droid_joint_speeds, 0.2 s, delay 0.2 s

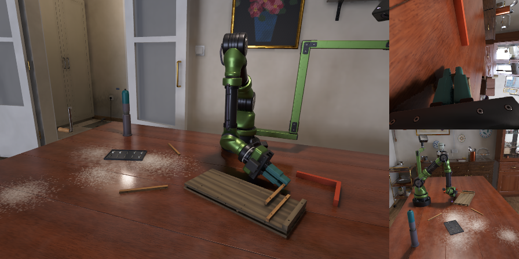R joints 4 42 3 138 90 76 -112, 333 178 29, 35 85 -40, 14 37 92, 8. Camera 1030 119 371, -91 -30 -27, -32 95 3

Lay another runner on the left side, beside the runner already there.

[0.00, 0.02, 0.00, -0.01, 0.00, 0.00, -0.02, 0.94]
